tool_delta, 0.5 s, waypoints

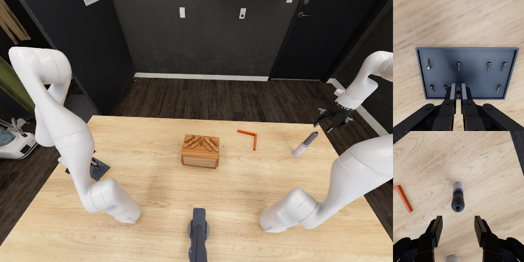R 626 552 488, 0 100 0, 84 0 -55, 50. L -579 780 397, 3 100 6, -89 0 46, 6. Camera 1581, 0 77 64, 100 0 0

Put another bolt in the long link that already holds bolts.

R500500500 L418449414514488564499
